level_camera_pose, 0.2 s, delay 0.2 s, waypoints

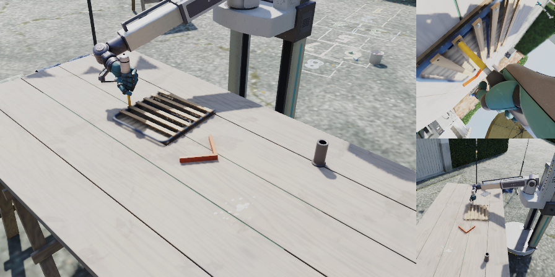R -303 729 1397, 11 13 -98, 94 31 15, 0, tips 35 64 102, 19 32 73, 5 29 74, -8 26 69, -21 27 69. Base. Camera 853, 1 56 83, 100 -1 0
R424682599511513402594531515000t500500500i500500500m500500500r500500500l500500500 B500500500

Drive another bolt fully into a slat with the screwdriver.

R424683599511513401594531515000t497503498i501499492m500500498r500503484l503501480
